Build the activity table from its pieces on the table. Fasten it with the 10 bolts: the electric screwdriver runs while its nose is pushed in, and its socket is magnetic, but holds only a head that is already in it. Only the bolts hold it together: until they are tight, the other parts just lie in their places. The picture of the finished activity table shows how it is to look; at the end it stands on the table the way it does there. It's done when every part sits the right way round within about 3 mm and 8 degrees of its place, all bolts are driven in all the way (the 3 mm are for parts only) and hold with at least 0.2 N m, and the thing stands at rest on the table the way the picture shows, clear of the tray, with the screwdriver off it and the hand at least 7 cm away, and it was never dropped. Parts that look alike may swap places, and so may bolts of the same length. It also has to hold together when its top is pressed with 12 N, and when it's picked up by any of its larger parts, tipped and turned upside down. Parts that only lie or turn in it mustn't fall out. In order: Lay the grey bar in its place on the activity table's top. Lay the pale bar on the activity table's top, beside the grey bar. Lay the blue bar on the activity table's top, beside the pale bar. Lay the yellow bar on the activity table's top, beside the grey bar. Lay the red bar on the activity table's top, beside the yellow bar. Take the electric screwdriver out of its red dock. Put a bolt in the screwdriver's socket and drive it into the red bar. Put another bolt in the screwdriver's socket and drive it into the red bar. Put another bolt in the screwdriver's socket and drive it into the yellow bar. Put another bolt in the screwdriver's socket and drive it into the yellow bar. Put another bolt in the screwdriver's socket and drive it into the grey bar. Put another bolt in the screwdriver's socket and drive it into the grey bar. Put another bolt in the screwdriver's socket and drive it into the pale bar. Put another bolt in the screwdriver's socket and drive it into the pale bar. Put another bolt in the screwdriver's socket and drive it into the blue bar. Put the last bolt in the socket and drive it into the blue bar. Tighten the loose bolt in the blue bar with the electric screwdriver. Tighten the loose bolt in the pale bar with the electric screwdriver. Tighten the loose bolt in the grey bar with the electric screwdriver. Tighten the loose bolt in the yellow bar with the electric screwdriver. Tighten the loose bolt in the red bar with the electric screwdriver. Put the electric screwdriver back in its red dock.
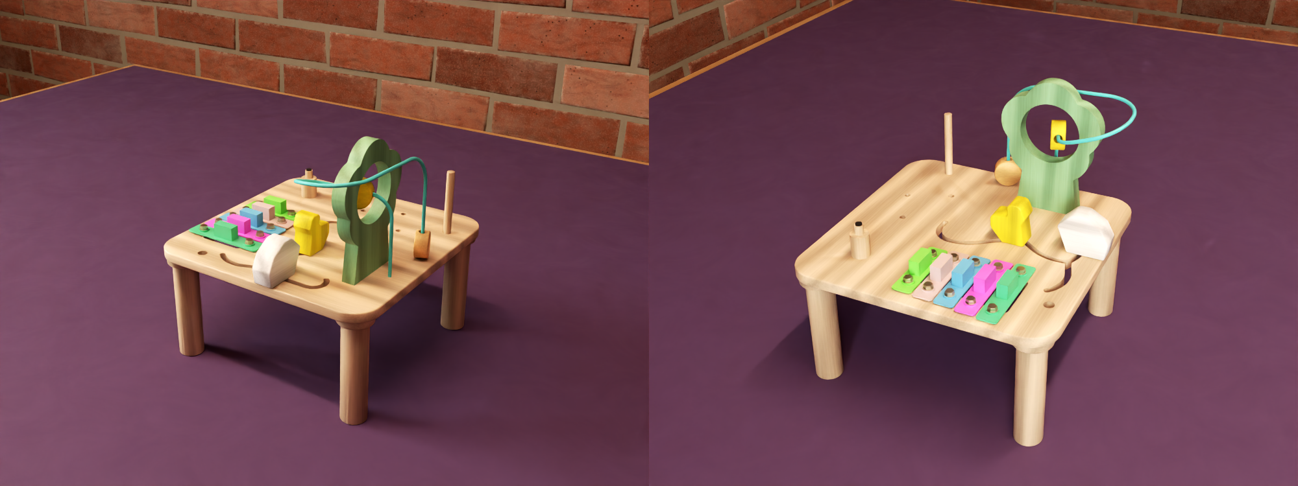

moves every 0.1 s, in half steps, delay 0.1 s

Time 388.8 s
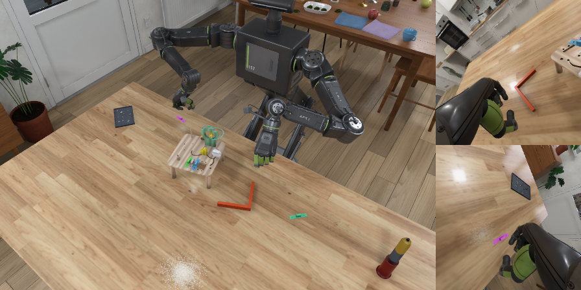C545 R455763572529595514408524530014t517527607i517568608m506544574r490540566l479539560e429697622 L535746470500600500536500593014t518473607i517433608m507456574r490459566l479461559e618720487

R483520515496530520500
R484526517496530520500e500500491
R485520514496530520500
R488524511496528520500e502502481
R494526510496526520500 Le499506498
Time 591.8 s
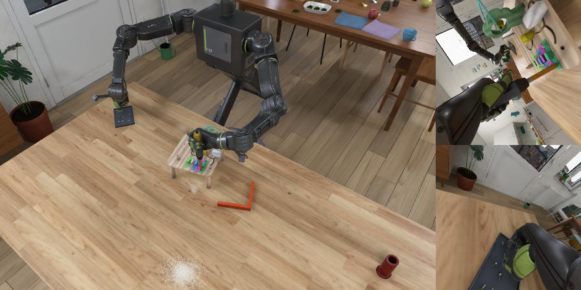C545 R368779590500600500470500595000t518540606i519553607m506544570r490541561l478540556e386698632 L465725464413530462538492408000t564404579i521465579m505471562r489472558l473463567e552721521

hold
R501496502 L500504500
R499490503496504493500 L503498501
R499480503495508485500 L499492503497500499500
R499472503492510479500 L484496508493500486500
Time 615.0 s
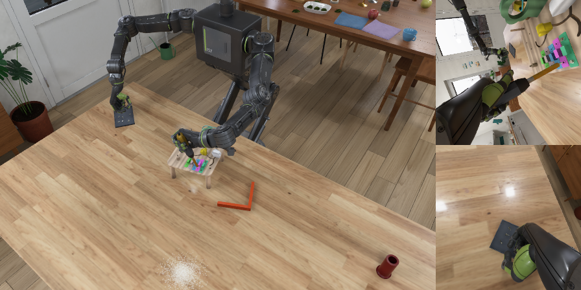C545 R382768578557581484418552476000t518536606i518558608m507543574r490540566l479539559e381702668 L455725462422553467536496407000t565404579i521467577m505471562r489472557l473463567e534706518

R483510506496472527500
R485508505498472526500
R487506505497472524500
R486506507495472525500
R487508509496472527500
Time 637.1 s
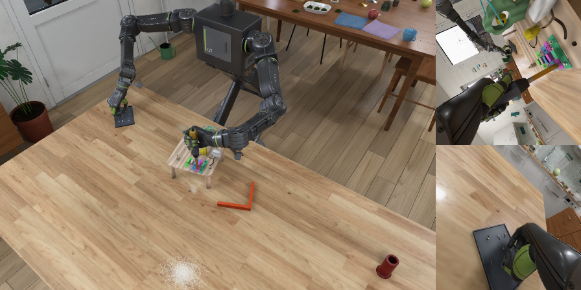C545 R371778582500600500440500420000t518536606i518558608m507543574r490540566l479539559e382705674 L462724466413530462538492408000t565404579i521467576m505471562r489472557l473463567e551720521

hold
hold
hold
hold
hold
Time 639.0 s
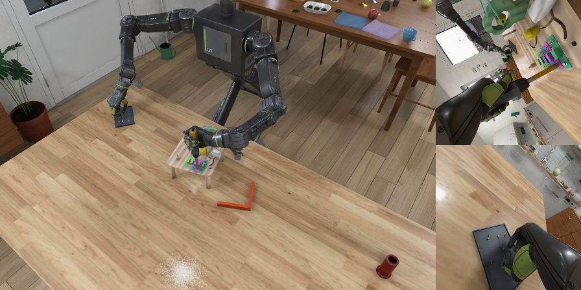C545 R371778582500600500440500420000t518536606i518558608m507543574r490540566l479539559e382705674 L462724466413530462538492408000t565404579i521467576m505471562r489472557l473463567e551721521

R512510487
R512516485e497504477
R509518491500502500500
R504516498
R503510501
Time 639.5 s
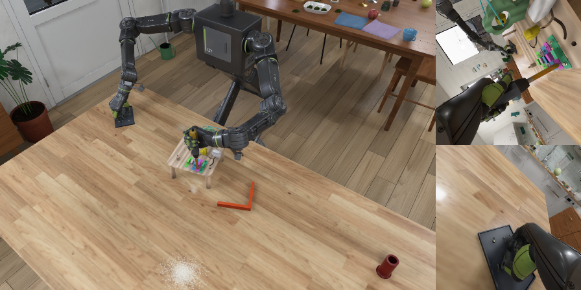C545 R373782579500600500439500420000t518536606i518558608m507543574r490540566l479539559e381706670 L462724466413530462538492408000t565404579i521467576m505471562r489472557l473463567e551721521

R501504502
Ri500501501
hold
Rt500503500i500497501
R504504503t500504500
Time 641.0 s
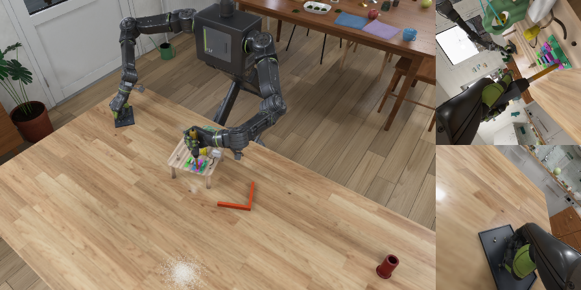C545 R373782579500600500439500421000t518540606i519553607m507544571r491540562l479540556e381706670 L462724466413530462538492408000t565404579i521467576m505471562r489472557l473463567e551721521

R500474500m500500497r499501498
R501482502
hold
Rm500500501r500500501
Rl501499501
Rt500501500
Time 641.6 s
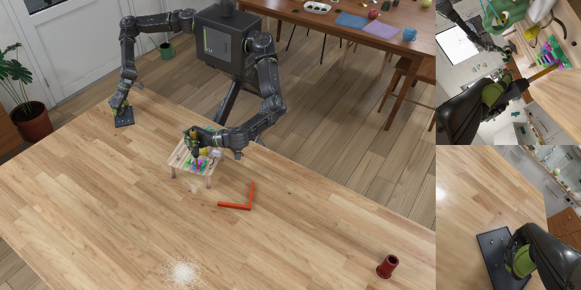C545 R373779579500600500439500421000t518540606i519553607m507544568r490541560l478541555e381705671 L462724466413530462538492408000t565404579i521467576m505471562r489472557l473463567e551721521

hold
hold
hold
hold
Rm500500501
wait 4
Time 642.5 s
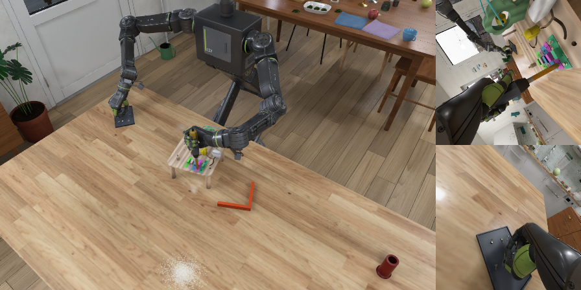C545 R373779579500600500439500421000t518540606i519553608m507543569r490541561l479540556e381705671 L462724466413530462538492408000t565404579i521467576m505471562r489472557l473463567e551721521

hold
hold
hold
hold
hold
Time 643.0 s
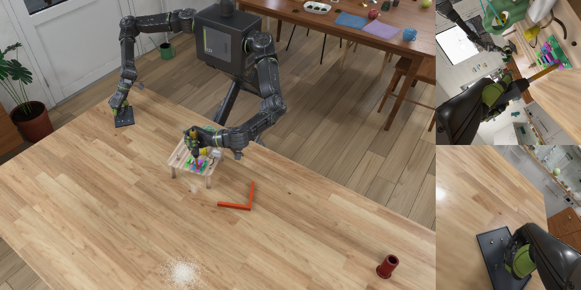C545 R373779579500600500439500421000t518540606i519553608m507543569r490541561l479540556e381705671 L462724466413530462538492408000t565404579i521467576m505471562r489472557l473463567e551721521

hold
hold
hold
hold
hold
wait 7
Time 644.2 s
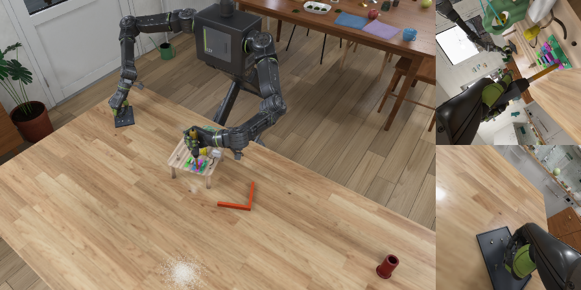C545 R373779579500600500439500421000t518540606i519553608m507543569r490541561l479540556e381705671 L462724466413530462538492408000t565404579i521467576m505471562r489472557l473463567e551721521

hold
hold
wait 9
R500494500500504496500 L503498501
R498488501502510490500 L503494501
R498482501503518485500 L492498506495500489500e498486496
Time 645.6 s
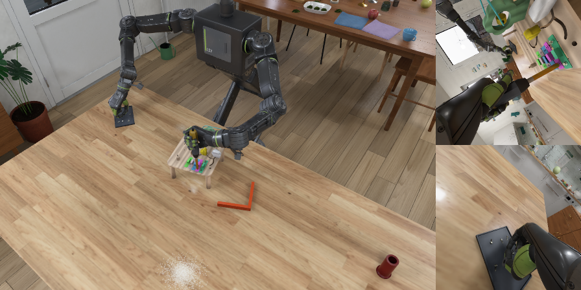C545 R373778579503600500438502422000t518540606i519553608m507543569r490541561l479540556e381705671 L462724466413530462538492408000t565404579i521467576m505471562r489472557l473463567e551721521

R499480498505522479500 L475504513490500476500
R497476499505526475500 L466508517488500468500
R498476501505526475500 L463510516486500464500
R502476499505528475500 L464512518486500464500
R507478496506528477500 L466514517487500466500
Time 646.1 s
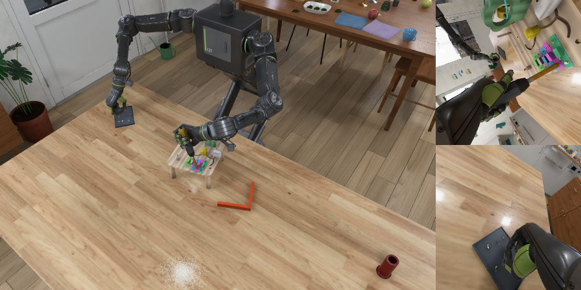C545 R373773579523597502424519438000t518540606i519553608m507543569r490541561l479540556e381702669 L454727469422547458533474409000t565404579i521467576m505471562r489472557l473464567e547715519

R512482496508528476500 L480502510491500478500
R513484495508528476500 L494484505
R517484494508528476500 L502462508500502500500
R517484494508526476500 L502448517502506504500
R515484495508526476500 L492454533503510505500
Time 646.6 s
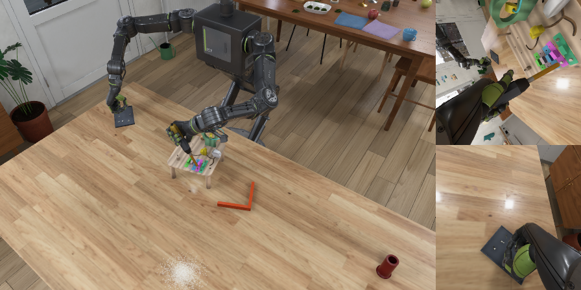C545 R377769577545589499418541461000t518540606i519553608m507543569r490541561l479540556e380701664 L450725471428554456529466410000t565404579i521467576m505471562r489472557l473463567e541710518

R514484497509528478500 L481468550504510507500e500498500
R513486498509528478500 L473480561504510507500
R513486500509526478500 L471486562504510507500
R515488499511526477500 L472490564505510506500
R514486497511528477500 L475492565505510506500
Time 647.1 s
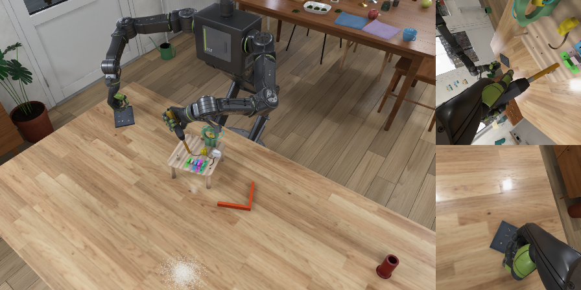C545 R381765576562578492422561486000t518540606i519553608m507543569r490541561l479540556e380701660 L444718486421550465522470407000t565404579i521467576m505471562r489472557l473463567e542711518

R516486496511528477500 L475492566504510507500
R517486498511526477500 L474490567504510507500e495512503
R517486498512526476500 L475486565503510505500
R514486497512526476500 L475484562505510504500
R513486495512526476500 L477486561505510506500
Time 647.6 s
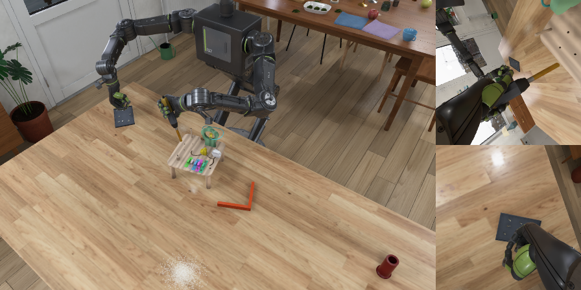C545 R386761575575564482437577512000t518540606i519553608m507543569r490541561l479540556e380701656 L436716503415546473516474405000t565404579i521467576m505471562r489472557l473463567e541715519

R516488496513526478500 L478490563505510506500
R517488498513526478500 L477490561505510506500
R517488498512524476500 L477488561505510506500
R516488496512524476500 L479488560505510504500
R516486496515524477500 L479486560503510505500e482504505
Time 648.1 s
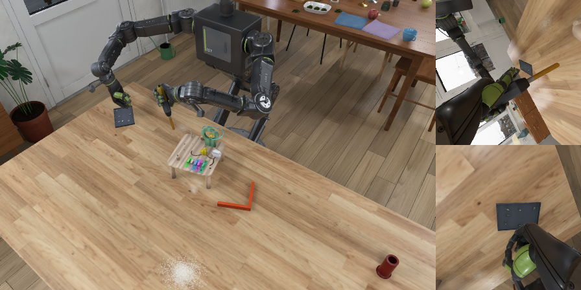C545 R390757573582549469461586534000t518540606i519553608m507543569r490541561l479540556e381703653 L429714520411542484508480402000t565404579i521467576m505471562r489472557l473463567e536718521

R516486496515524477500 L479488560505510506500
R518486495514524475500 L477488561505510506500
R519486497516522474500e502502490 L476490559505510504500
R519486497516522474500 L475490562505510504500e471506508
R519486497516522474500 L475490562505508506500
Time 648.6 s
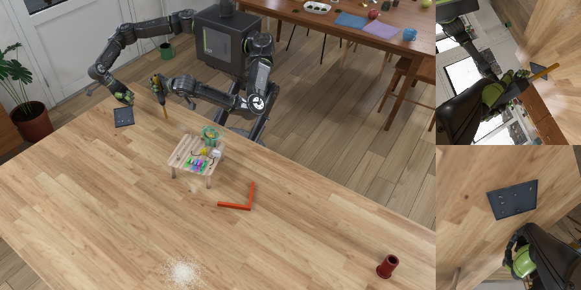C545 R394754571583535457491585552000t518540606i519553608m507543569r490541561l479540556e381704651 L422712536408538493501484401000t565404579i521467576m505471562r489472557l473463567e530721523

R519486497516522474500 L475486562505508506500
R520490499516520474500 L474492560506510504500
R521486498516520474500 L473490557506510504500
R521484498516520474500 L474492554505510504500i500500496
R520486499516520474500 L475492553505510504500
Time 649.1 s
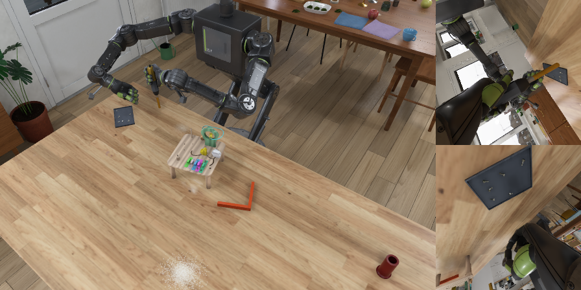C545 R399750570580523445523574563000t518540606i519553608m507543569r490541561l479540556e382706650 L413709552406533503493489401000t565404579i521467576m505471562r489472557l473463567e522723526

R520486499517518471500 L479492547505508504500
R519484497516518469500 L484492539505506504500
R521484496516516469500 L492492524504504503500
R521482498517516471500 Le496494500
R524484499517514471500 L503496501
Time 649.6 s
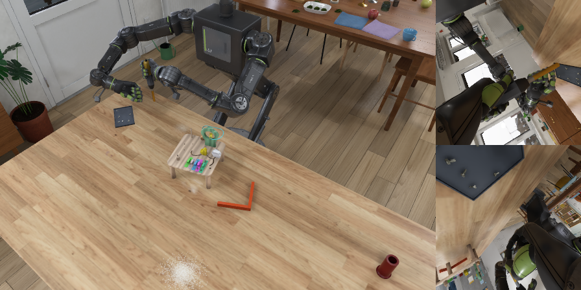C545 R403746568575511434551553567000t518540606i519553608m507543569r490541561l479540556e382709651 L408708562405530510487492401000t565404579i521467576m505471562r489472557l473463567e515725530

R524486499516514469500
R523488497515514468500
R522486495513514469500
R522484495513512469500
R522484495515510468500
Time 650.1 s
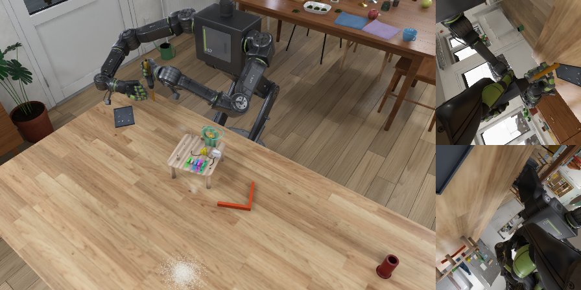C545 R408742567567501426572526565000t518540606i519553608m507543569r490541561l479540556e383713654 L408708562405530510487492401000t565404579i521467576m505471562r489472557l473463567e515724530

R522486495513508469500
R523488493511508470500
R526490485507506478500
R526492476
R519494479
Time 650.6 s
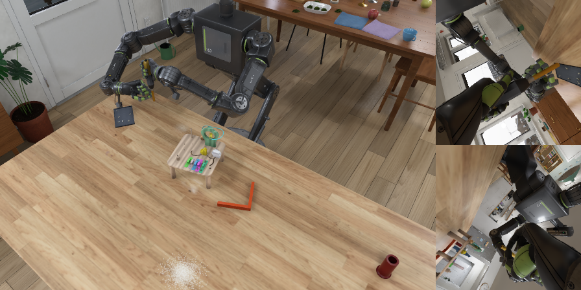C545 R413739564561493421579500561000t518540606i519553608m507543569r490541561l479540556e384718655 L408708562405530510487492401000t565404579i521467576m505471562r489472557l473463567e515724530

R509496491500500500500
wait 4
R503498501
hold
hold
hold
R503498501
hold
hold
hold
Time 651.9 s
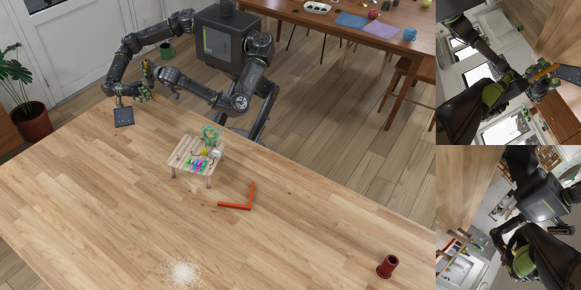C545 R415739562561493421579500561000t518540606i519553608m507543569r490541561l479540556e384718653 L408708562405530510487492401000t565404579i521467576m505471562r489472557l473463567e515724530

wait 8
R506502499504504503500 L504496500499496498500
R509506500507508505500 L504496498499488498500
R515512499511514508500 L504496495500482500500
R519516497516518510500 L505498493500476500500
R521516496518516509500 L505498493500474500500
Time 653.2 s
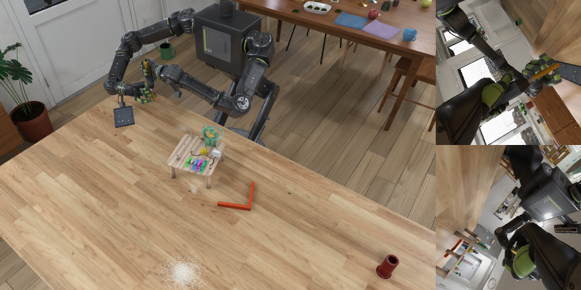C545 R417742561555500416584500555000t518540606i519553608m507543569r490541561l479540556e384717656 L408708561405530500497492400000t565404579i521467576m505471562r489472557l473463567e516724529

R519512497515514508500 L505496493500474500500
R522506495510508506500 L506496495500478500500
R525498496504504503500 L505498497499484498500
R521496496 L505498497
Re498494496 L504496500500498500500
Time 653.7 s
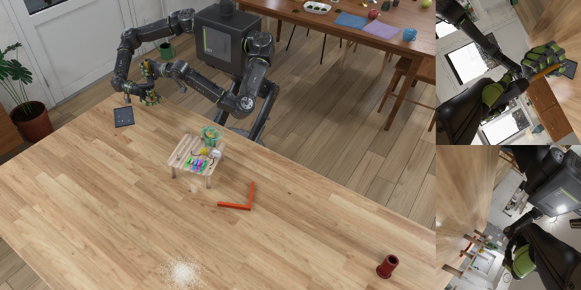C545 R422745560547511412588499547000t518540606i519553608m507543569r490541561l479540556e383716660 L409708559406530481517492402000t565404579i521467576m505471562r489472557l473463567e520723527

hold
R503496501
hold
hold
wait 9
R503494501500498500500
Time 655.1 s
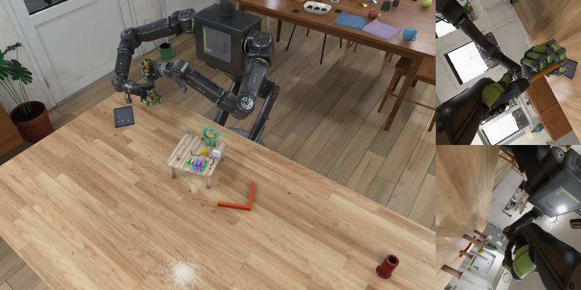C545 R422745559547511412588499547000t518540606i519553608m507543569r490541561l479540556e383715660 L409708559406530481517492402000t565404579i521467576m505471562r489472557l473463567e521723527

R505490502500496500500
R505490502
R505492502
R503492501
R503494501
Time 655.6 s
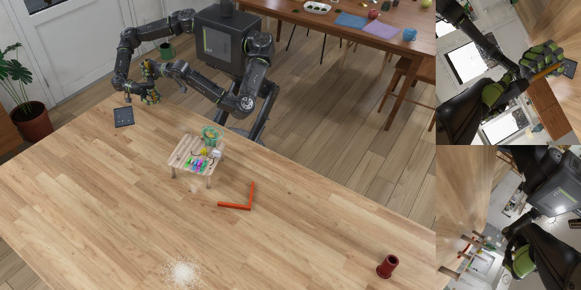C545 R423743560549511413587499549000t518540606i519553608m507543569r490541561l479540556e383714659 L409708559406530481517492402000t565404579i521467576m505471562r489472557l473463567e521723527

R504496500500498500500
R504496500
hold
Rt499501500
hold
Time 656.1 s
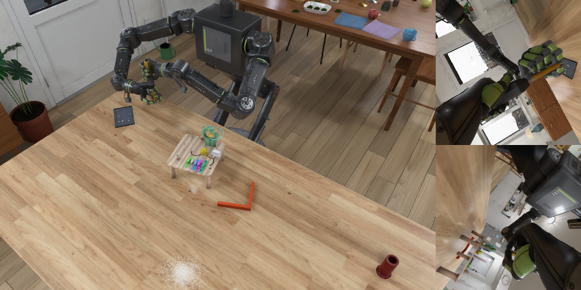C545 R423743560549511414587499550000t518540606i519553608m507543569r490541561l479540556e383714659 L409708559406530481517492402000t565404579i521467576m505471562r489472557l473463567e521723527

hold
R503498501
hold
hold
hold
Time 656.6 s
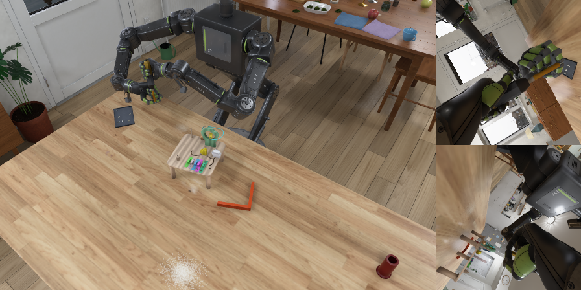C545 R423743560549511414587499549000t517540606i519553608m507544569r490541561l479540556e383714659 L409708559406530481517491402000t565404579i521467576m505471562r489472557l473463567e521723527

R503496501501496502500
R503496501499490503500
R503496501498494501500t501501500
R503496501500506500500
R503496501500514500500
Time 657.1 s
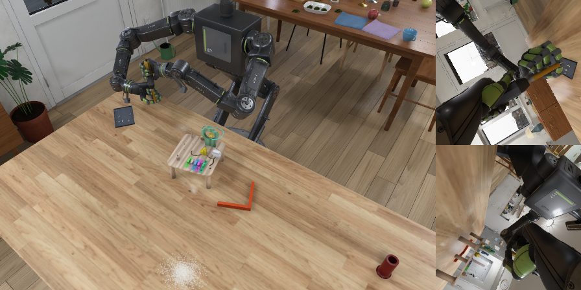C545 R423742560552511415585500552000t517540606i519553608m507544569r490541561l479540556e383714658 L409708559406530481517492402000t565404579i521467576m505471562r489472557l473463567e521723527

R503496501500516500500
R503496501500506500500
R503496501500494500500
R504496498500490500500
R504496498500492500500
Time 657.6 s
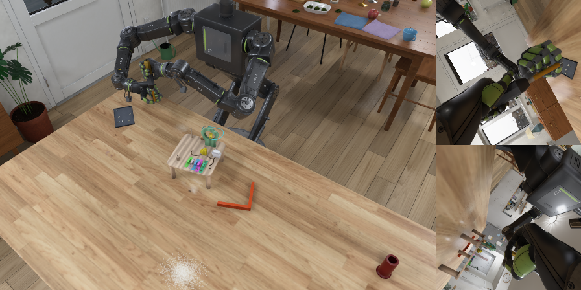C545 R423742560548511413588499548000t518540607i519553608m507544569r490541561l479540556e382714661 L409708559406530481517492402000t565404579i521467576m505471562r489472557l473463567e521723527

hold
hold
R503498501
hold
hold
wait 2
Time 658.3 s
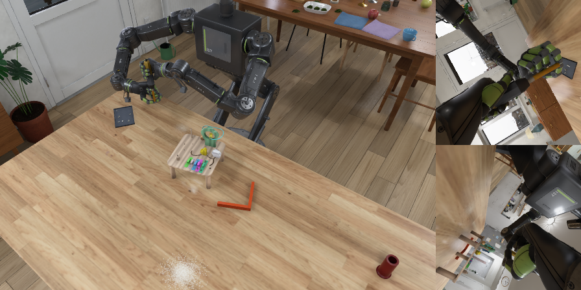C545 R423742560550511414586499550000t518540607i519553608m507544569r490541561l479540556e383714659 L409708559406530481517491402000t565404579i521467576m505471562r489472557l473463567e521723527

hold
hold
hold
hold
Rt499501499
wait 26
Rt500501500i500499499
Rt500501500i500499500
Rt500498500i500502500
Rt500495500i500504500
Rt500494500i500505500
Rt500496500i499504500
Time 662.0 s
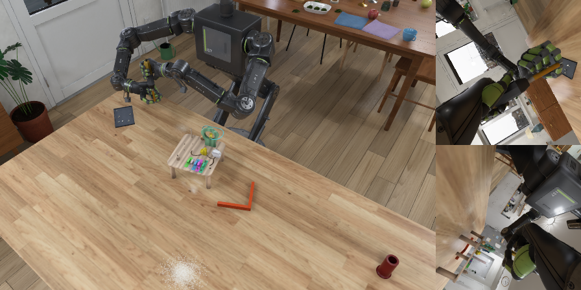C545 R423742560550511414586499550000t518539606i519555608m507544569r490541561l479540556e383714659 L409708559406530481517492402000t565404579i521467576m505471562r489472557l473463567e521723527

Rm500500502r500500502l500500502
Rm500500503
R501498502i500501500r500500502
R500500504m499500502r500500502l500500502
R497502508m499500502r500500502
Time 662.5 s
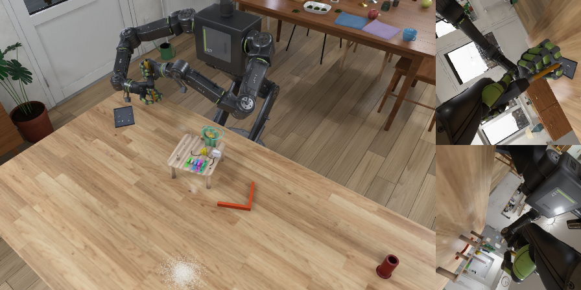C545 R423742560550511414586499550002t518535606i518559608m507543572r490540563l479540557e383714659 L409708559406530481517492402000t565404579i521467576m505471562r489472557l473463567e521723527

R494506514r500500502
R490508521 L509498491500498500500
R487508527l501499501 L522498473501496502500
R486506525503498501500t500501500i500499500 L535498453504492503500
R485506514511498503500i500498499m500500499r500500498l500500499 L547502433504490503500
